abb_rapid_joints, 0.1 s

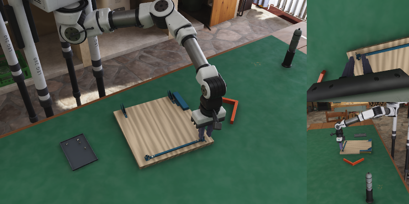R joints -43 105 115 75 68 71 -1, 843 94 54, -1 0 -100, -42 -91 0, 22. Torso joints 586. Base. Camera 1219 -586 896, -51 54 -67, 73 69 0
MoveAbsJ [-42.5,104.7,114.9,75.2,68.0,70.9,-1.0], vmax, fine, tool0;
g_MoveTo 22.4;
Set_torso [585.6];
Set_base [0.0,0.0,0.0];

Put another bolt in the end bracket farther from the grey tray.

MoveAbsJ [-41.4,103.4,114.8,73.1,68.6,71.3,4.0], vmax, fine, tool0;
g_MoveTo 11.4;
